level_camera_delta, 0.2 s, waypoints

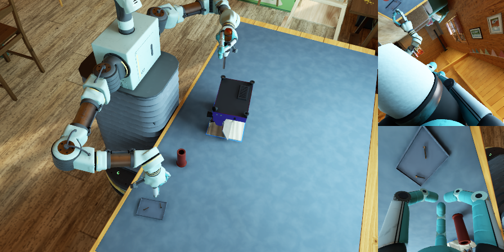R -122 1203 617, 3 100 6, -6 -6 100, 13, tips 0 -15 132, 13 8 132, -13 8 132. L 155 865 1065, -18 1 -98, 98 -1 -18, 21, tips 0 -20 140, 13 -12 155, -16 -8 156. Base. Camera 2034, 1 79 61, 100 -1 0

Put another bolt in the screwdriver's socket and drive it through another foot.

R487521459497501501501t500500500i500500500m500500500 L500500501501500500505t508485488i501508499m499509499 B500501500
